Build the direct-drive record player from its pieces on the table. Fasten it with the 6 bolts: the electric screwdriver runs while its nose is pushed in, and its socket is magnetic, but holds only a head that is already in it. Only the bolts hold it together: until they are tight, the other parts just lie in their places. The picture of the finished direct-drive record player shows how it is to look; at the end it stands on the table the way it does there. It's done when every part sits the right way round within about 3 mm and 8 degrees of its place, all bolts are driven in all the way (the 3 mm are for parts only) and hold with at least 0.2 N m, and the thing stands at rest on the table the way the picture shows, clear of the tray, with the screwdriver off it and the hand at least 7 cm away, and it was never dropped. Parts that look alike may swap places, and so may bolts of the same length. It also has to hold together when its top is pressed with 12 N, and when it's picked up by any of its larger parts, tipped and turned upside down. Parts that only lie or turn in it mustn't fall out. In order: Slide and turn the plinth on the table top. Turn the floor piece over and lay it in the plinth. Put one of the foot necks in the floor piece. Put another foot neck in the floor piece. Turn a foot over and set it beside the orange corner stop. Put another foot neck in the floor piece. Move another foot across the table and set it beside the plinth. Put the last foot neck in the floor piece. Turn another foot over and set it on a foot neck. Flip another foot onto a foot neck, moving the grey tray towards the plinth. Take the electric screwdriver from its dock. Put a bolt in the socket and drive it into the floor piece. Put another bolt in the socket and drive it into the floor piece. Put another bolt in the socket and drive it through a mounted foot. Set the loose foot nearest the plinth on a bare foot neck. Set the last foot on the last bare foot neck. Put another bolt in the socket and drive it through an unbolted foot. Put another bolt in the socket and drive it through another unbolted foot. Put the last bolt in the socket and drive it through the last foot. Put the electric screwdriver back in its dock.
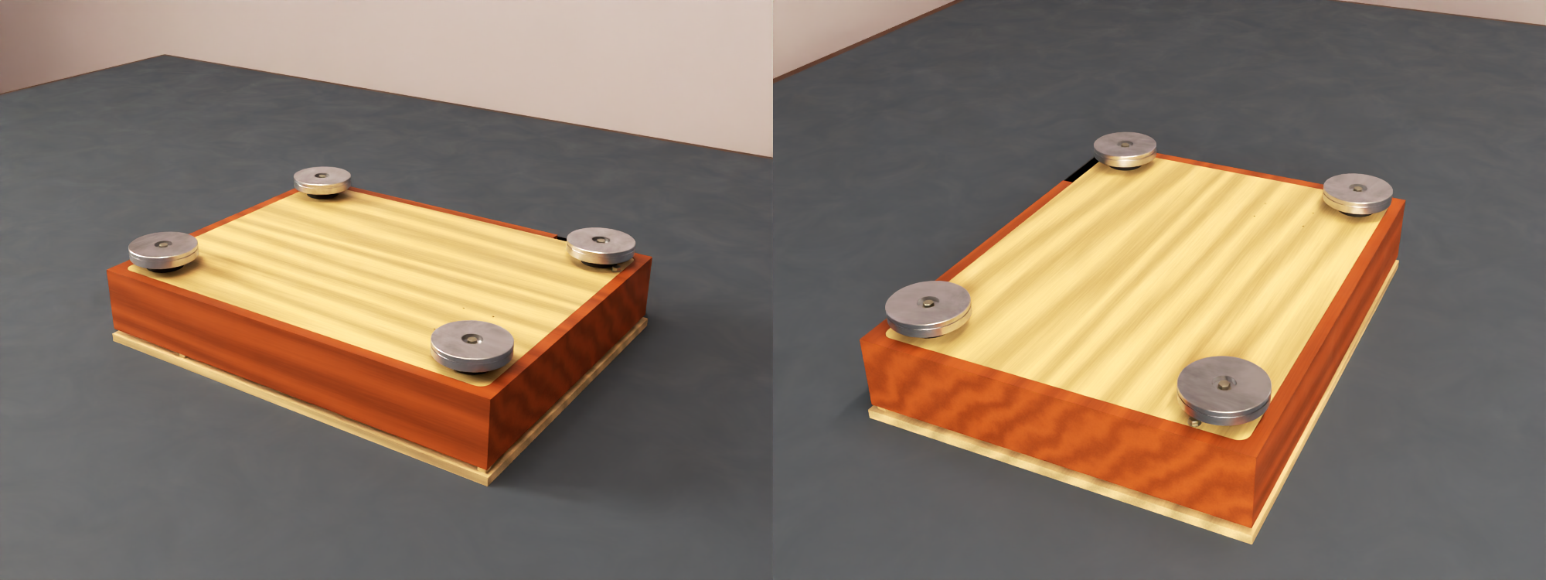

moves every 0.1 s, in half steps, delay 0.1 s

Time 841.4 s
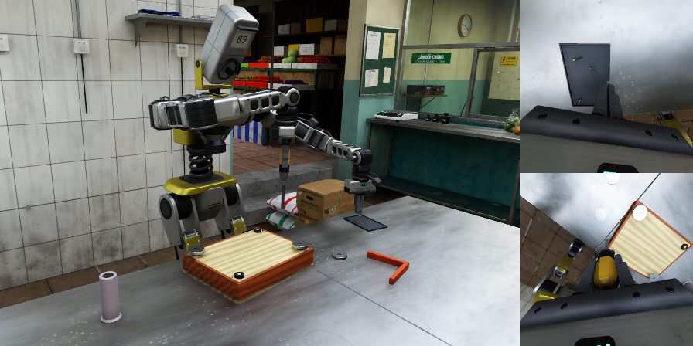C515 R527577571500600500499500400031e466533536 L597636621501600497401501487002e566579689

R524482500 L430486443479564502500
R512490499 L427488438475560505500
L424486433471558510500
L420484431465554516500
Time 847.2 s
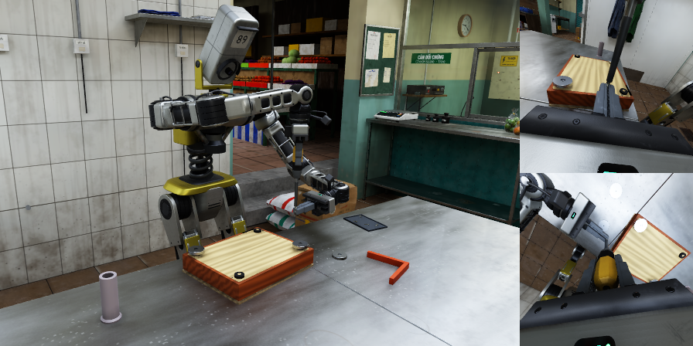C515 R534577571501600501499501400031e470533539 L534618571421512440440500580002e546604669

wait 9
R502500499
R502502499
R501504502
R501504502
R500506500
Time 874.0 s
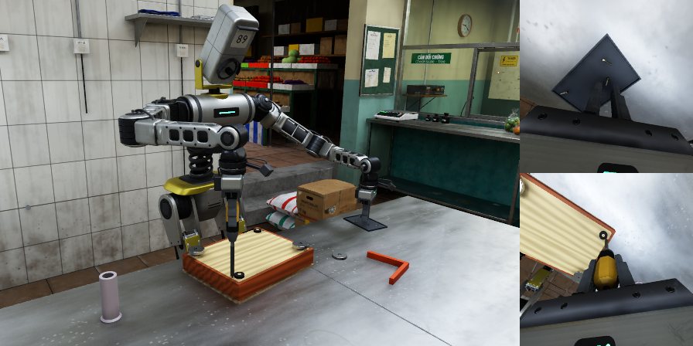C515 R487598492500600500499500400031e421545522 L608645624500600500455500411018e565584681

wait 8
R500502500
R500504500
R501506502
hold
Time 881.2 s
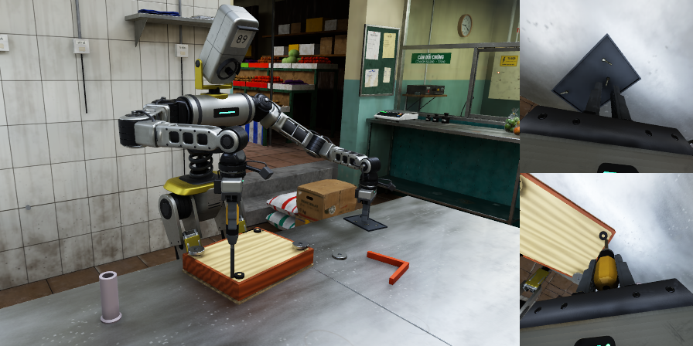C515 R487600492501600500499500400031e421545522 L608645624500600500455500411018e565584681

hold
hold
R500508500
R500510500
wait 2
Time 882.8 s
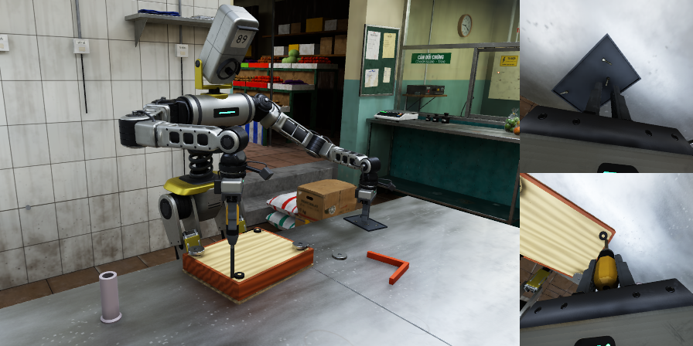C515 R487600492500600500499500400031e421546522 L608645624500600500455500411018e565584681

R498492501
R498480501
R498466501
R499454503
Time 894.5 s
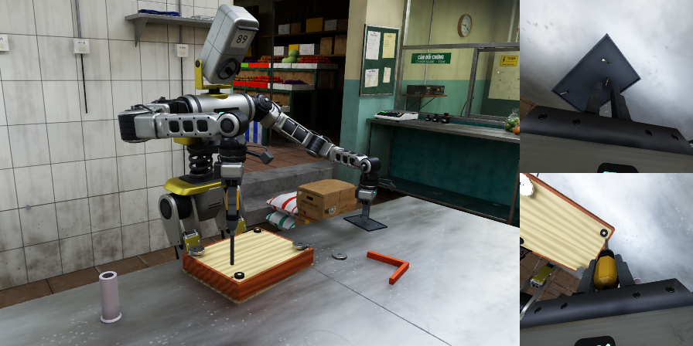C515 R487591492500600501499501400031e421542522 L608645624500600500455500411012e565584681

L501522502
L501520502
L500514500
hold
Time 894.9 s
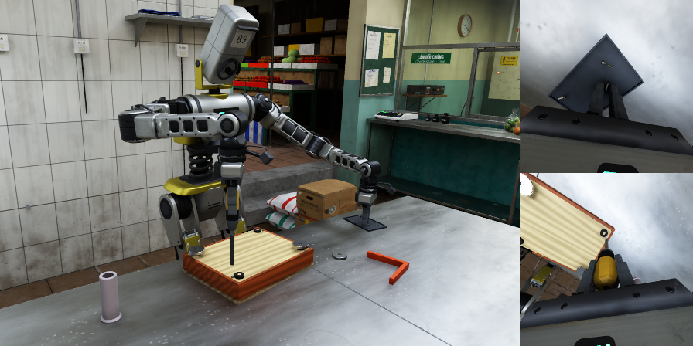C515 R487590492500600501499501400031e421542522 L608649624500600500454500411012e564585680

hold
L500504500500500500489
hold
hold
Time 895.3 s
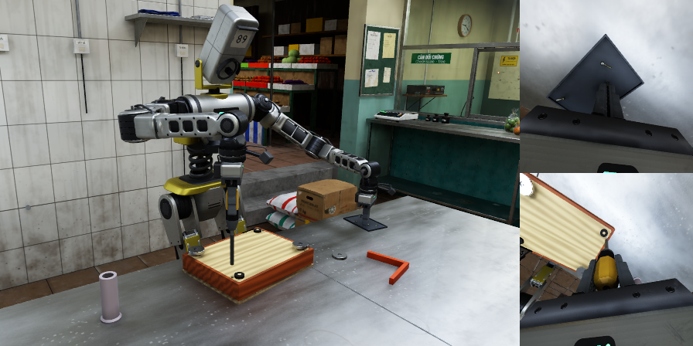C515 R486591492500600501499501400031e421542522 L608649624500600500454500411002e564585680

L498504501
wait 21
R501498502
R510494518 L493486497
R522488540 L486460493500502500500
R535482563 L480448485499518498500
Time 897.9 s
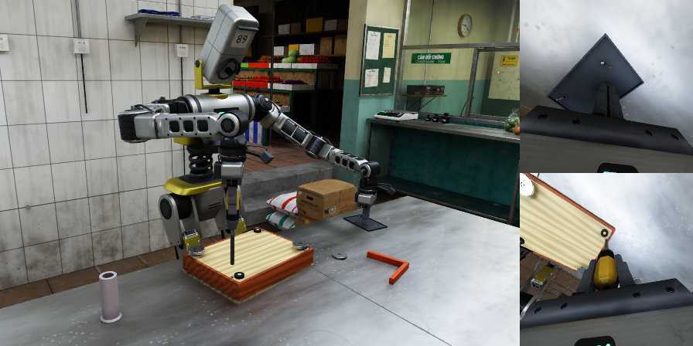C515 R488590494500600501499501400031e422542522 L607647623500600500453500412002e565584681

R544482579 L473456482500544500500
R549482583 L466468475500560500500
R550482582 L460472469496564498500
R548482581e539486505 L456480467495564496500
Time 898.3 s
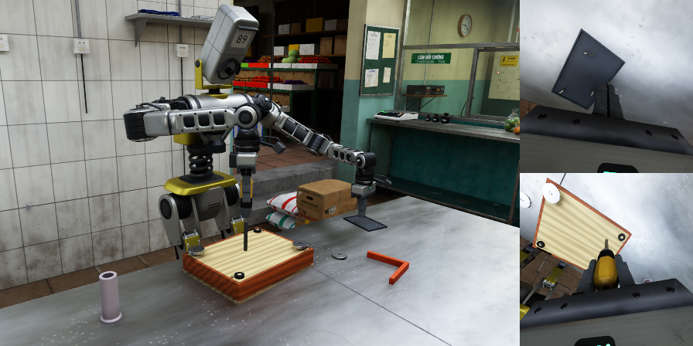C515 R498586511500600500499500400031e428541522 L601638618501600499426500432002e566581683

R548482581 L453486466493564497500e499502503
R548480581 L453488466491564497500
R548478586 L454488464486564497500
R545484588 L450494461484562498500
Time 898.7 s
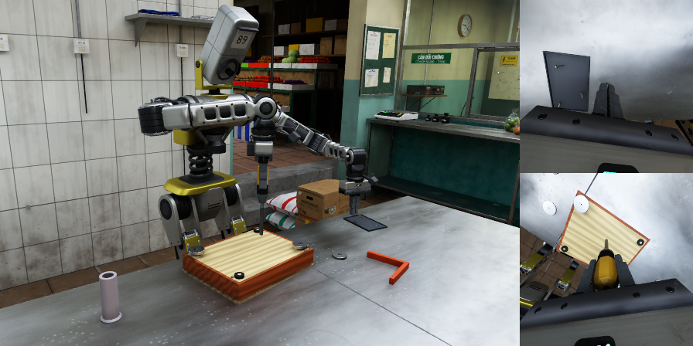C515 R508583529500600500499500400031e438537524 L590635611502600492403500475002e566582684

R545482585 L448488458480562499500
R545482585 L441486455475560502500
R547480584 L440486454472558505500
R549480583 L437486453468556510500
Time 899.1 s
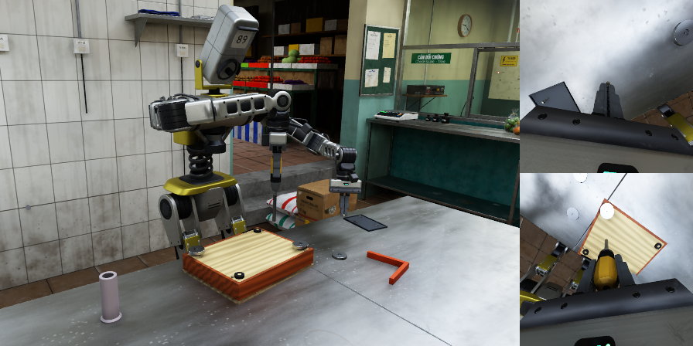C515 R518579548500600501499501400031e452534528 L578632602495597476402500521002e565582685

R549480583 L432484452467554515500
R545482578 L428482450463550520500
R539484568 L426480448459544525500
R527488551 L425478449458538531500
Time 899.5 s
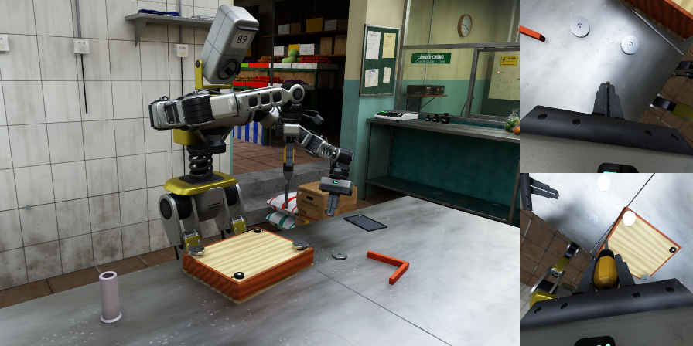C515 R528575565499600501499501400031e465531536 L563629591470586458418500557002e563586684

R516492535 L426478451458534538500e470540474
R508496519 L428476454459528542500
L430474458458522545500
L434474460458516545500
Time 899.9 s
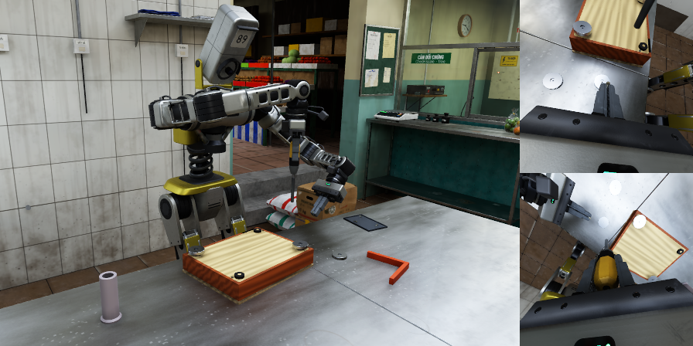C515 R532574572500600501499501400031e469530539 L547623580438557446434499575002e556595677

L438474462461510546500
L452478468467506541500
L467484476475502531500
L481490486486500519500
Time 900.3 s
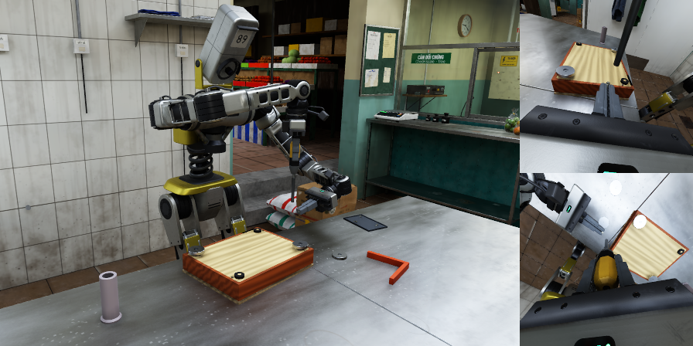C515 R532574572500600501499501400031e469530539 L535618573422518441440500580002e547603670

hold
hold
hold
hold
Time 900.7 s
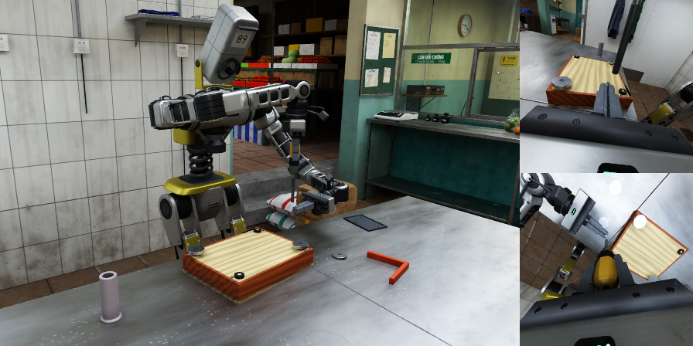C515 R532574572500600501499501400031e469530539 L534618572421512440440500580002e546603669

hold
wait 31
R504502499
R510510501
R513512501499500498500
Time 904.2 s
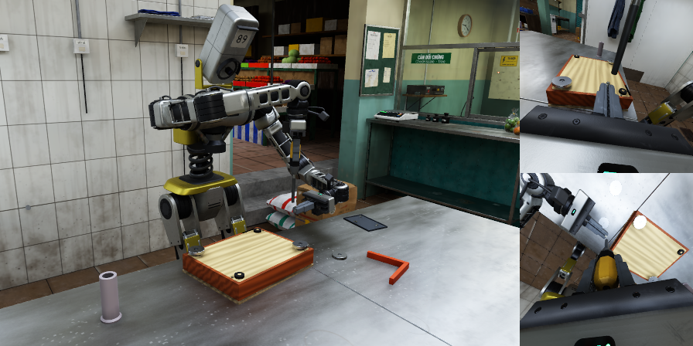C515 R533575572500600501499501400031e469531539 L533618572421512440440500580002e546603669

R510510501
R506506498 L500498500
hold
hold
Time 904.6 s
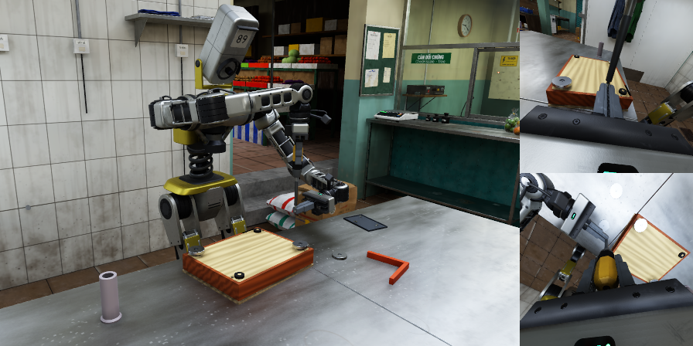C515 R534577572501600500499500400031e470532540 L534617572421512440440500580002e546603669

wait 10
R498502501
R498504501
R498504501
R500504500
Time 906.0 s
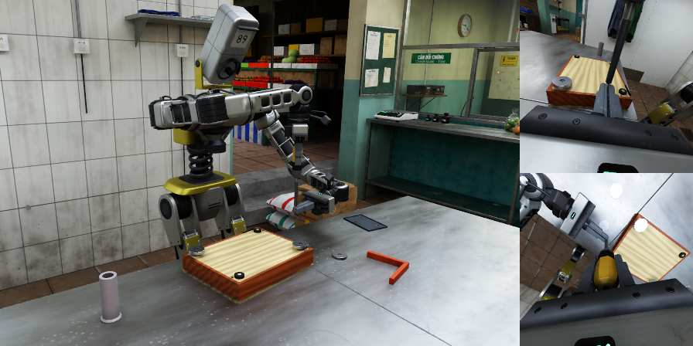C515 R534578572501600500499500400031e470532539 L534618572421512440440500580002e546603669

R500506500
R500508500
R500510500
R500510500
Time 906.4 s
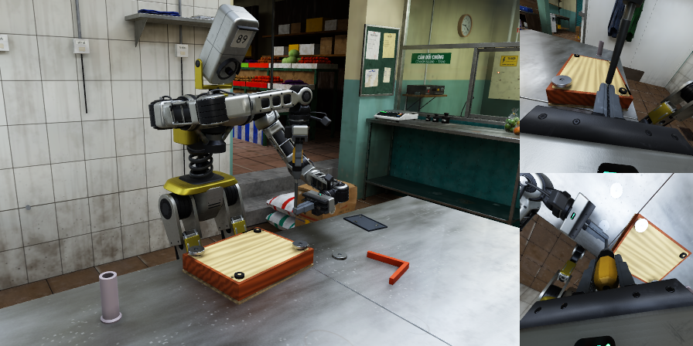C515 R534579572501600500499500400031e470533539 L534618572421512440440499580002e546603669

R500510500
R500510500
hold
hold
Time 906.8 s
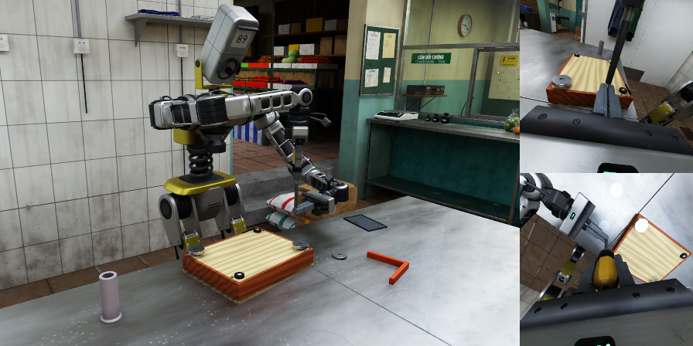C515 R534579572500600500499500400031e470533539 L534618572421513440440499580002e546603669

hold
R500500500
R500496500
R498498501 L500496500498500501500
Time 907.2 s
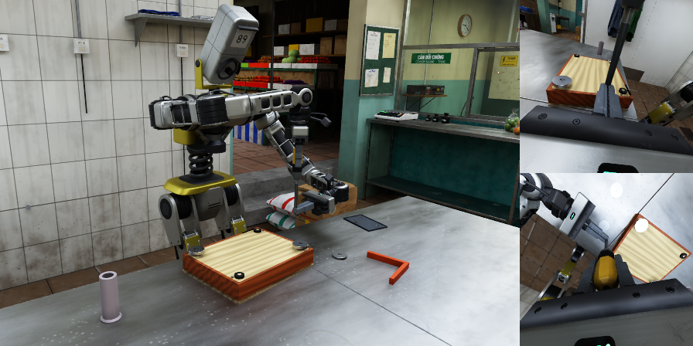C515 R534579572501600500499500400031e470533539 L534618572421512440440500580001e546603669

R498500501
hold
hold
hold
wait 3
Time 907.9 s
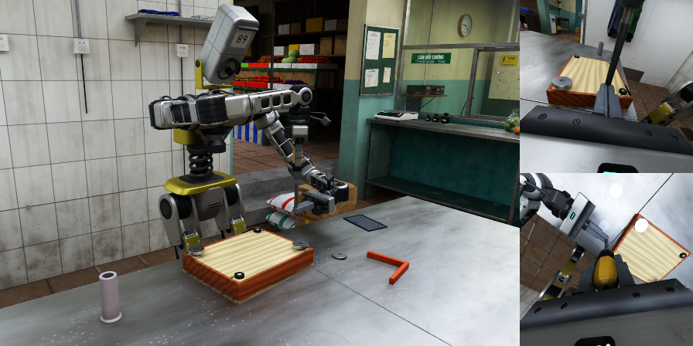C515 R534579572501600500499500400031e470533539 L534618572421512440440500580001e546603669

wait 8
L500498500498500501514
L500500500
L500502500500500500500
hold
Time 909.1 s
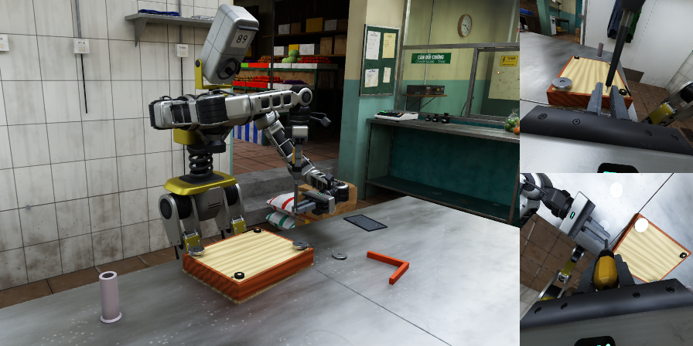C515 R534579572500600500499500400031e470533539 L534617572421511440440500580015e546603669

hold
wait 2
R500490500
R500480500
R500472500
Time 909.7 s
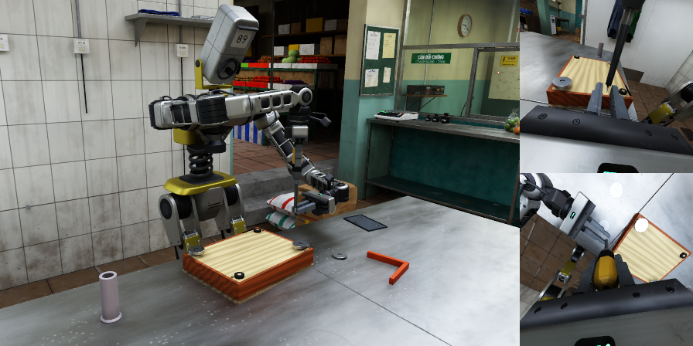C515 R534578572501600500499500400031e470532540 L534618572421511440440500580015e546603669

R500466500
R500472500
hold
hold
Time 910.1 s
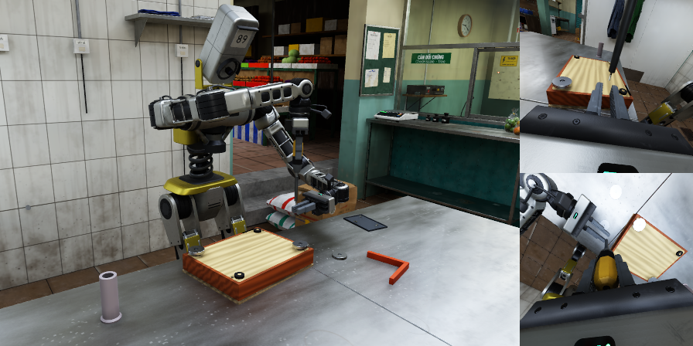C515 R534572572501600500499500400031e470529540 L534618572421511440440500580015e546603669

R500498500
hold
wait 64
R486500493 L512498511502500499500
R461506478 L535496530503500498500
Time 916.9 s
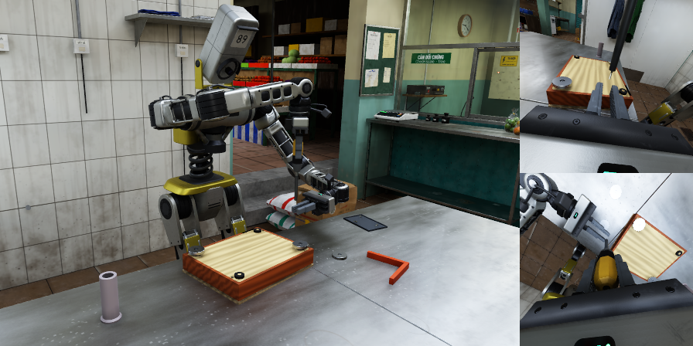C515 R533572571501600500499500400031e469529539 L535618573421512440440500580015e547603670

R437510463 L551496543512498485500
R423512453 L553498546527494465500
R416512451 L556496547538488453500
R413512450 L561492551542478452500
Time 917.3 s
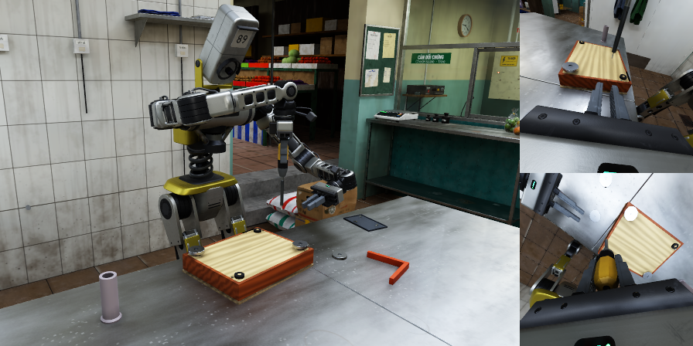C515 R517575562501600500499500400031e454532529 L546617582429539441436500577015e556595680

R414512452 L562488550543468456500e538444564
R416512451 L556488544541460465500
R416514451 L553488539535450474500
R417516452 L548488540533444480500
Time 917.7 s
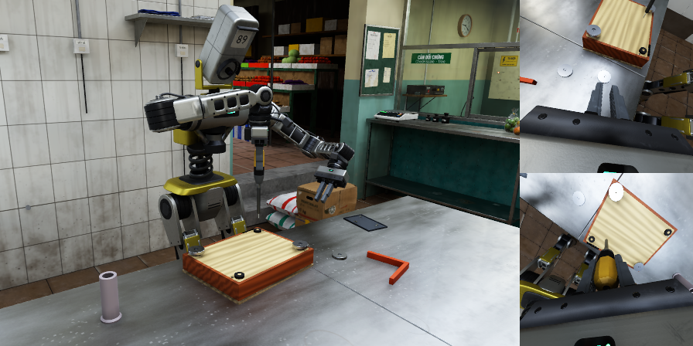C515 R499579551501600500499500400031e433536523 L559614592463573442416500554015e562583693

R417514452 L541490540528438488500
R416512451 L539488536522434493500
R418512449 L538488535517434496500
R419510448 L538488532513432501500
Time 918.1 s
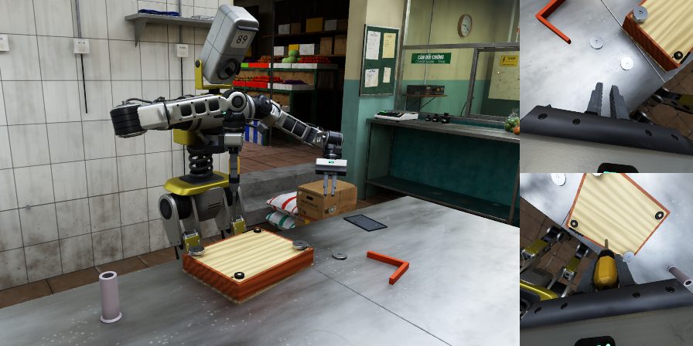C515 R480582540501600500499500400031e411539523 L568611600496584446400501509015e564576701

R419510448 L536490529508430502500
R418512449 L535488527506430501500
R422514456 L526490521503446501500
R433518461499500503500 L511496509501474502500
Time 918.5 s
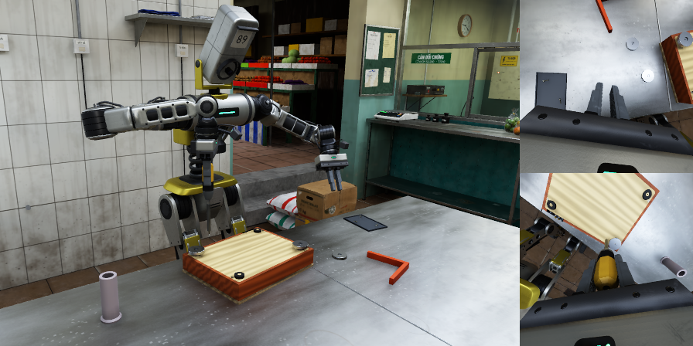C515 R463585530501600500499500400031e391542529 L575609606520586454408501462015e564575702

R452522472
R473524485 L500502500500500500500
R488518493
hold
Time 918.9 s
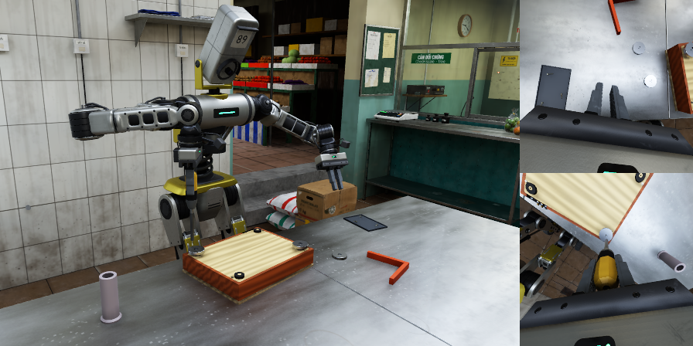C515 R455590525500600500499500400031e384543532 L576609606521587454409500459015e563576702

R500500500
hold
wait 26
R507502500
R513506501
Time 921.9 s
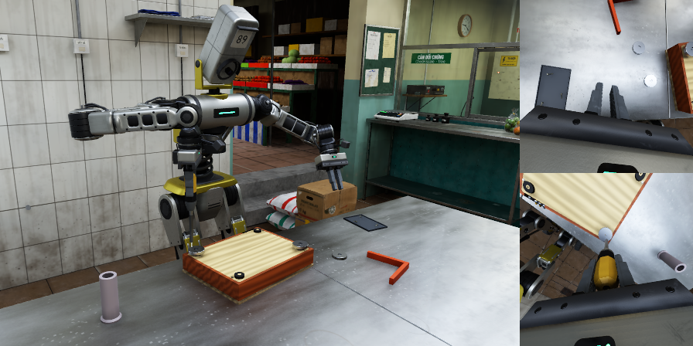C515 R456590525500600500499500400031e385543532 L576609606521587454409500459015e563576702

R516506502
R512504499
hold
hold
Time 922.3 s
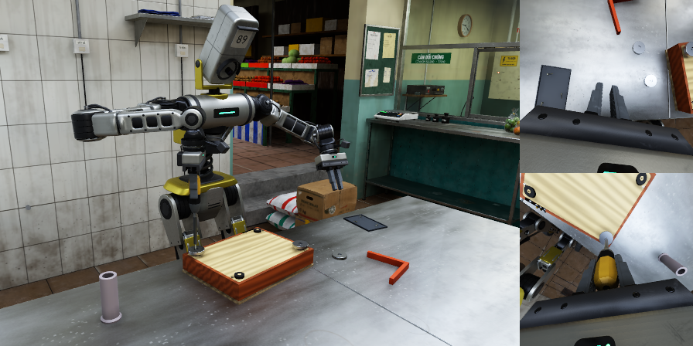C515 R458592525500600500499500400031e387544531 L576609606521587454409500459015e563576702

R500498500
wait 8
R501500502
R501502502
R501504502
hold
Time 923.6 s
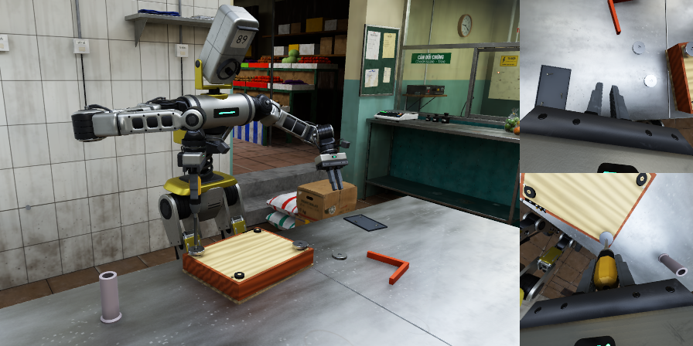C515 R459592525500600500499500400031e387544531 L576609606521587454409500459015e563576702

R501502502
R501502502
R500502500
hold
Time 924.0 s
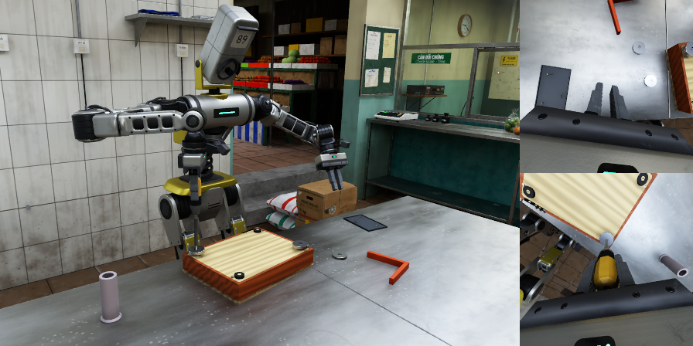C515 R459593526500600500499500400031e387544531 L576609606521587454409500459015e563576702

hold
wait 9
R500500500
R502502499
R502504499
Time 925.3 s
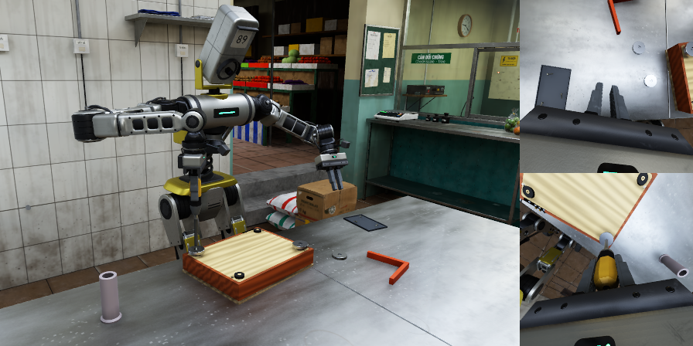C515 R459593525500600500499500400031e387544531 L576609606521587454409500459015e563576702

R500504500
R500504500
R500502500
R500502500
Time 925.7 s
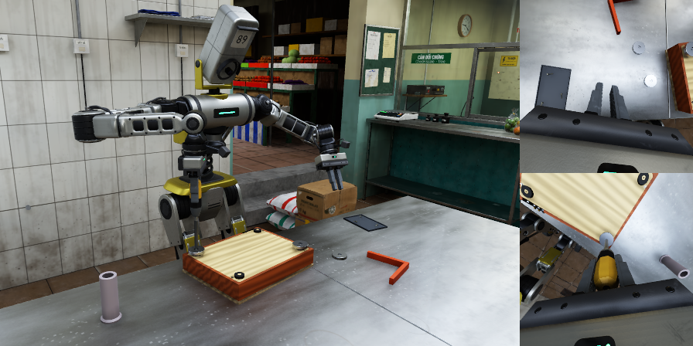C515 R459595525500600500499500400031e387544531 L576609606521587454409500459015e563576702

R500502500
hold
hold
hold
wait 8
